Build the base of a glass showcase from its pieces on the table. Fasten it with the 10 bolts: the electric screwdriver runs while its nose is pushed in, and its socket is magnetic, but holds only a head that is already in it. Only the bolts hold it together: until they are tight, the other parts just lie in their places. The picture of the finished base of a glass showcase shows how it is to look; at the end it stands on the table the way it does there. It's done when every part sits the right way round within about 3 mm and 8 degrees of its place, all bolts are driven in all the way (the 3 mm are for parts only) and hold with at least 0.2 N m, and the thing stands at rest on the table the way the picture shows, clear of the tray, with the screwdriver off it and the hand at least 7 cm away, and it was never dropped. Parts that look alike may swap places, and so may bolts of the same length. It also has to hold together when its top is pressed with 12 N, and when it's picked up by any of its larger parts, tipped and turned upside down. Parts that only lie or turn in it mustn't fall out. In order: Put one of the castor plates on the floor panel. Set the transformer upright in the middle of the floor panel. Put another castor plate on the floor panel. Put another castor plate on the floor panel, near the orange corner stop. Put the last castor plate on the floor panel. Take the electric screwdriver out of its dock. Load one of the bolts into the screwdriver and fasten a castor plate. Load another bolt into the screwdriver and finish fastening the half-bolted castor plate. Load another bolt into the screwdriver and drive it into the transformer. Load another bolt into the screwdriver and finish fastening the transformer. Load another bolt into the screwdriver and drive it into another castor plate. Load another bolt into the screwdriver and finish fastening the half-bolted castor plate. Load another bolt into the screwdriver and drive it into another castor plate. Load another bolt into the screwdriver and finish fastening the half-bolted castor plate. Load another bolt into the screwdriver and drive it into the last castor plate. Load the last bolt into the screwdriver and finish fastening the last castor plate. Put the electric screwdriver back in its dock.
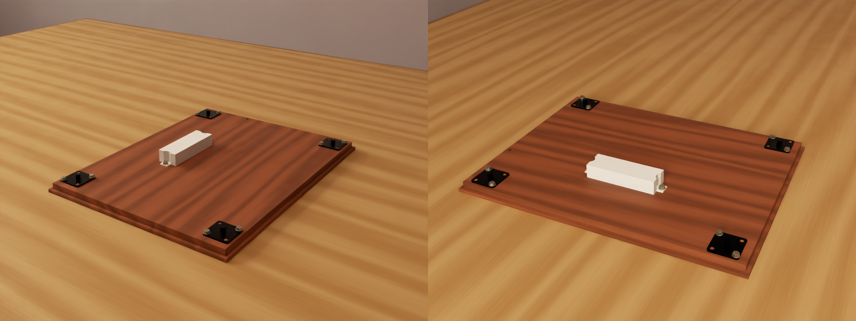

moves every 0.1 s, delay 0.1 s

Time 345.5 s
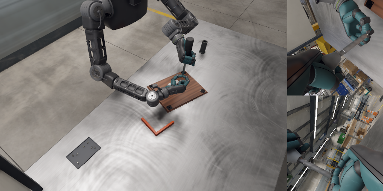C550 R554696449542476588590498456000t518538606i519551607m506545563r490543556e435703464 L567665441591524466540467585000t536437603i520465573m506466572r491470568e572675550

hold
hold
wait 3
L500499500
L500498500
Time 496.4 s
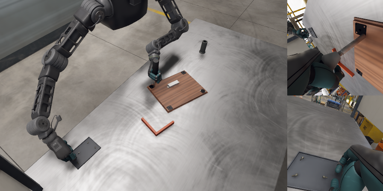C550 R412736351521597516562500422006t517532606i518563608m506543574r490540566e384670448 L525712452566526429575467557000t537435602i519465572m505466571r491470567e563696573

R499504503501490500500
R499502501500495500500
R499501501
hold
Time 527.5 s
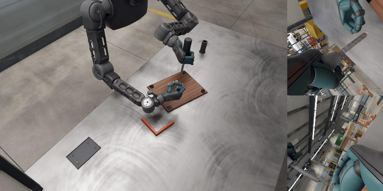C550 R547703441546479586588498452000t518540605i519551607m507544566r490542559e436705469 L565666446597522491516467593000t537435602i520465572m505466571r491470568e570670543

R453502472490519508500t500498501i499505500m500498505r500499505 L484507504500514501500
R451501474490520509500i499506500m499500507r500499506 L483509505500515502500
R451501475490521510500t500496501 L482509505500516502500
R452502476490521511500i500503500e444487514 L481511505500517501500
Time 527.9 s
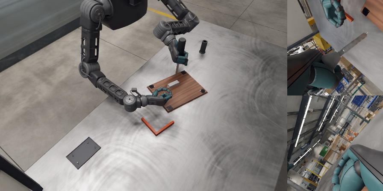C550 R529705429568497573573499432000t518539606i519555607m507543571r490540564e414705472 L558669447593523472534467588000t537435601i520465572m505466571r491470568e573673550

R454503477491521512500i500502500m500500502 L480512504500517501500
R455504477492521512500t500499500m500500501 L479512504500516501500t497494497
R455505475493521513500t500498500i499502500 L479512504500515501500
R454505474495521514500 L479514505501515501500
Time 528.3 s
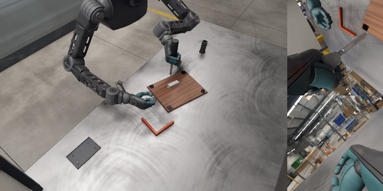C550 R510707418586519548549499413000t518536606i519558608m506543574r490540566e391698478 L549674448584523451555468577000t537435601i520465572m505466571r491470568e576676557

R455505475496520513500t500498500 L479514504501515501500
R460505478496519512500i500501500e476482513 L481513503500513501500
R463507479497518512500t500498500i500502500 L482513504500512501500m501490482
R460510478499519513500 L482515505501511501500
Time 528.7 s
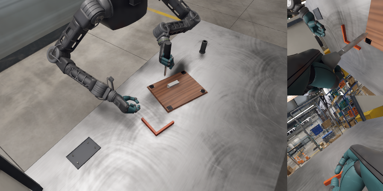C550 R491710406590539519521499402003t517534606i518560608m506544574r490540566e375686480 L539680449572523434569468564000t537435602i520465572m505466571r491470568e578677563

R456511475500521514500 L480516504501511501500
R453512472501522515500t500499500 L477516503501511501500
R454513471502522515500t500499500i499501500 L476515504501510501500
R457512473503521515500 L476515504501509501500
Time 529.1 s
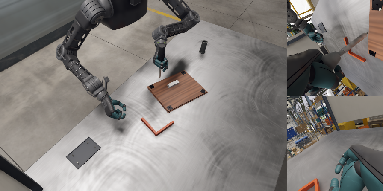C550 R473715395582556494492500400005t517532606i518562608m506544574r490540566e381695495 L530687451560524424579468552000t537435602i520465572m506466571r491470568e578679566

R459511474504521514500i500501500 L476515503500508501500e497503498
R459511475505521514500 L477516502500507501500
R459512475507522514500 L480515501501506501500
R459513475508521513500e518508484 L483515501501505501500
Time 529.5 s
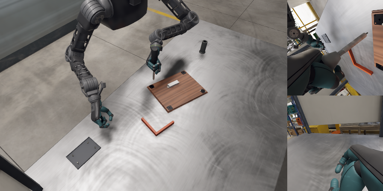C550 R454720383564572474463500407006t517532606i518563608m506544574r490540566e391701498 L520694452551524417585468543000t537435602i520465572m506466571r491470568e576681567

R460514474508521513500 L485514501501504500500
R459517472509521512500 L488513502
R459518471510521511500e514500466 L491512502501502501500
R460518470511520510500 L495511501
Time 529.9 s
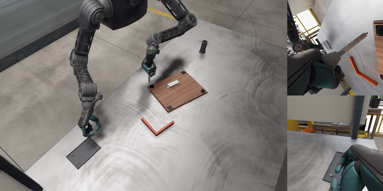C550 R435726372541585467436501423007t517532606i518563608m506544574r490540566e398704490 L513700453546524415587468538000t537435602i520465572m506466571r491470568e574684567

R462518472511520510500 L497509501501501500500
R465517475511518508500 L498507501
R470515480509515507500 L500505501
R479511486507511505500 L500503500
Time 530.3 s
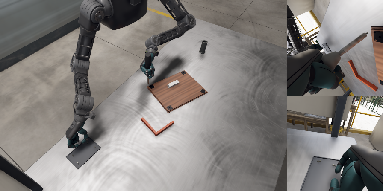C550 R418734360520594472417502444007t517532606i518563608m506544574r490540566e403702475 L511705453545524414587468537000t537435602i520465572m506466571r491470568e572686568

R487507491504507503500e503494484 L499502499
hold
R498501498501501501500
hold
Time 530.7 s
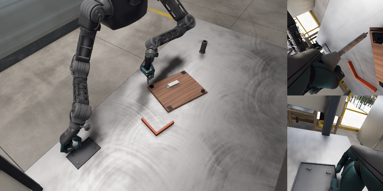C550 R411737356513596477411501454007t517532606i518563608m506544574r490540566e405700468 L511706453545524414587468537000t537435602i520465572m506466571r491470568e572686568

R501500500500500500500 Lm500490482
hold
hold
hold
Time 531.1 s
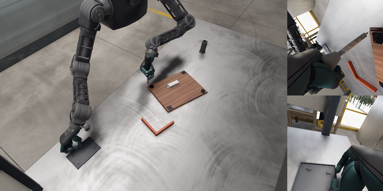C550 R411737356513597477411501454007t517532606i518563608m506544574r490540566e405700467 L511706453545524414587468537000t537435602i520465572m505466571r491470568e572686568

Lt498494497
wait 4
L501500500
L503501499
L506502499502500500500
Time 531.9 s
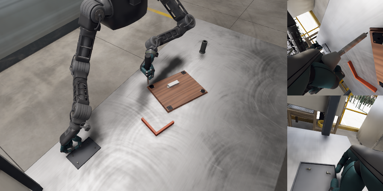C550 R411737356513596477411501454007t517532606i518563608m506544574r490540566e405700467 L511706453545524414587468537000t537435602i520465572m505466571r491470568e572686568

L507503498
L506503498t497493496
L503503498
L501502499
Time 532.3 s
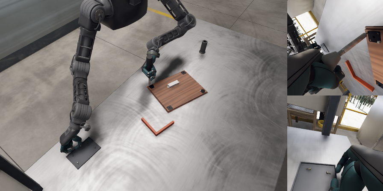C550 R411737356513596477411501454007t517532606i518563608m506544574r490540566e405700467 L514707452545525414587467536000t537435602i520465572m505466571r491470568e573685568

L500502500
hold
L501502501
hold
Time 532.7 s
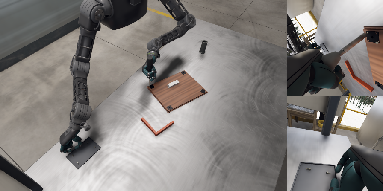C550 R411737356513596477411501454007t517532606i518563608m506544574r490540566e405700467 L514708452545525414587467536000t537435602i520465572m505466571r491470568e573686568

hold
L500502500
hold
hold
L500501501t497493495m501490482
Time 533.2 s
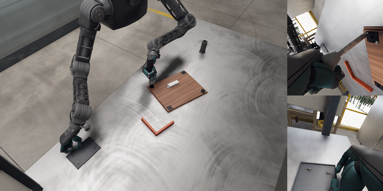C550 R411737356513596477411501454007t517532606i518563608m506544574r490540566e405700467 L514709452545526414587467536000t537435602i520465572m505466571r491470567e573685568

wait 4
Lt497494497
hold
L500500501
L499498501
L499497501
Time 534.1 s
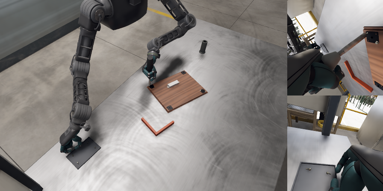C550 R411737356513596477411501454007t517532606i518563608m506544574r490540566e405700467 L514708452545526414587467536000t537435602i520465572m506466571r491470567e573685568

L499497500
hold
L500500499t496494497
L500501500
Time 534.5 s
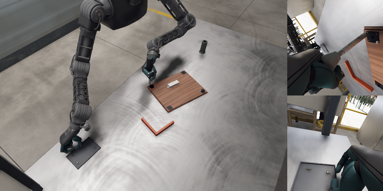C550 R411737356513596477411501454007t517532606i518563608m506544574r490540566e405700467 L514708452545525414587467536000t537435602i520465572m506466571r491470568e573685568

hold
hold
hold
L500500500
hold
Lt497494496
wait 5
Lt498495497
L499499500
L499497499
hold
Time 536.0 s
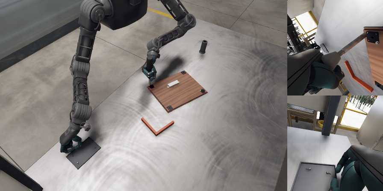C550 R411737356513596477411501454007t517532606i518563608m506544574r490540566e405700467 L514708452545525414587467536000t537435601i520465572m506466571r491470568e573686568

hold
L501501500
L500503500
Lm500490482
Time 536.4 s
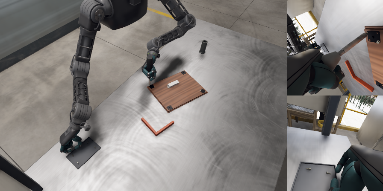C550 R411737356513596477411501454007t517532606i518563608m506544574r490540566e405700467 L514708452545525414587467536000t537435601i520465572m506466571r491470568e573686568

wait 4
Lt497495498
hold
hold
L500501500
L500503500
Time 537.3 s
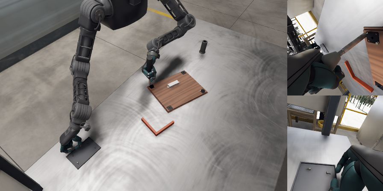C550 R411737356513596477411501454007t517532606i518563608m506544574r490540566e405700467 L514709452545525414587467536000t537435602i520465572m505466571r491470568e572686568

L500506500
L500506500
L500508500r499488480
L500507501
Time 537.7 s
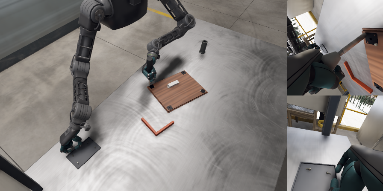C550 R411737356513596477411501454007t517532606i518563608m506544574r490540566e405700467 L514710452545525414587467536000t537435602i519465572m505466571r491470568e572686569

Lt497494496
hold
L500505501
hold
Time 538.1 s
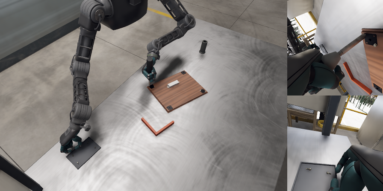C550 R411737356513596477411501454007t517532606i518563608m506544574r490540566e405700467 L514711452545526414588467536000t537435602i519465572m505466571r491470567e572686568

hold
hold
Li502491484
Lm501490483e493510508
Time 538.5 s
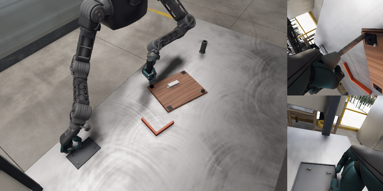C550 R411737356513596477411501454007t517532606i518563608m506544574r490540566e405700467 L514711452545527414588467536000t537435602i519465572m505466571r491470567e572686568

L500505502
hold
hold
L500505501
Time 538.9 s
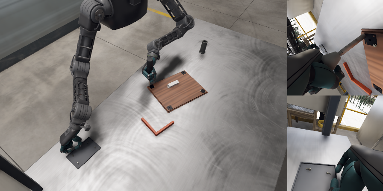C550 R411737356513596477411501454007t517532606i518563608m506544574r490540566e405700467 L514711452545526414588467536000t537435602i519465572m505466571r491470567e571688570

L500506501
hold
Lr500488481
hold
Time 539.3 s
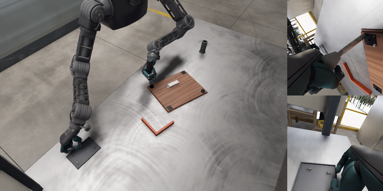C550 R411737356513596477411501454007t517532606i518563608m506544574r490540566e405700467 L514711452544527415588467535000t537435602i519465572m505466571r491470567e571688570

hold
hold
Lt497495497
hold
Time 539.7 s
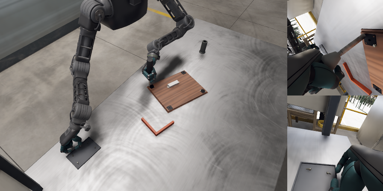C550 R411737356513596477411501454007t517532606i518563608m506544574r490540566e405700467 L514711452544527415588467535000t537435602i519465572m505466571r491470568e571688570

Lm501490482
L500506502
Li503491484
hold
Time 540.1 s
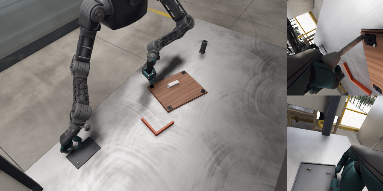C550 R411737356513596477411501454007t517532606i518563608m506544574r490540566e405700467 L514712452544527414588467535000t537435601i520465572m506466571r491470568e571688570

hold
hold
hold
Lr499488481
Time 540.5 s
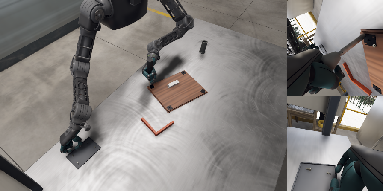C550 R411737356513596477411501454007t517532606i518563608m506544574r490540566e405700467 L514712452544527414588467535000t537435601i520465572m506466571r491470568e571688570

Lt498495497i502491484
L499506501
hold
hold
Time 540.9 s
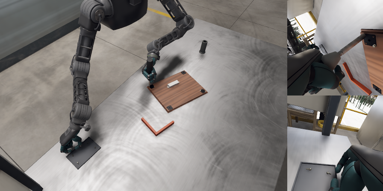C550 R411737356513596477411501454007t517532606i518563608m506544574r490540566e405700467 L514712452545527415588467536000t537435601i520465572m506466571r491470568e570688570

Lt497494497
hold
hold
Lm500490482
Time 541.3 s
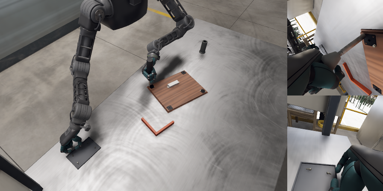C550 R411737356513596477411501454007t517532606i518563608m506544574r490540566e405700467 L514712452544527415588467535000t537435602i520465572m506466571r491470568e571688569

hold
hold
R499501500t500501500
R497504496t500503499i500497499m500500499r500500499
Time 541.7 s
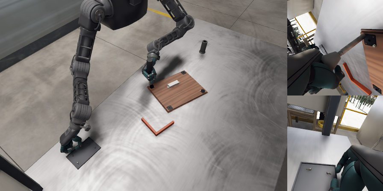C550 R411737356513596477411501454007t517532606i518563608m506544574r490540566e405700467 L514712452544527415588467535000t537435602i520465572m505466571r491470568e571688569

R496507492500499500500t500504498i500496498m500500497r500500497
R496509490t501505498i501496498m500500497
R496510491i501497499m500500497r500500497
R498508495m500500497r500500497
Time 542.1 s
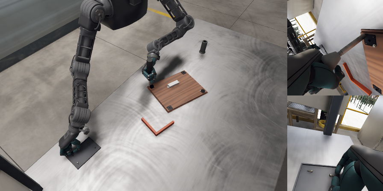C550 R410740353513596477412501453000t518536604i519559606m506544571r490540563e406699465 L514712452544527415588467535000t537435602i520465572m505466571r491470568e570688569

R499506499t500502500i500498500m500500497r500500497
R500505501t500502500i500498500m500500497r500500497 Li501491484
R500505501t500502500i500498500m500500497r500501497 Lt497493496
Rt499496502i499503503m500500503r500499506
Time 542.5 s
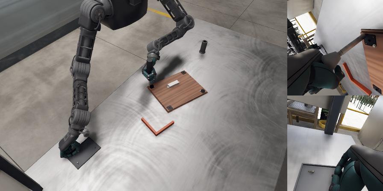C550 R410742352513596477411500453000t518539604i519556605m506544567r490540559e407699464 L514712452544527415588467535000t537435602i519465572m505466571r491470568e571688569

Ri499504503r500499506 Li502491484
Ri498505504m500500504r500500506
Rm500500502
Ri499504502m500500502 Lm501490482
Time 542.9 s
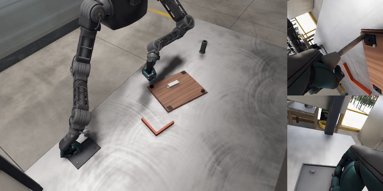C550 R410742351512596476411500454001t517535606i518558608m506543571r490540566e407699464 L514712452544527415588467535000t537435602i519465572m505466571r491470568e571688569

R499505502i499504502m500500502
Ri499505502m500500502
Rm500500502
hold
Rt500505500i500498502
Ri500496501
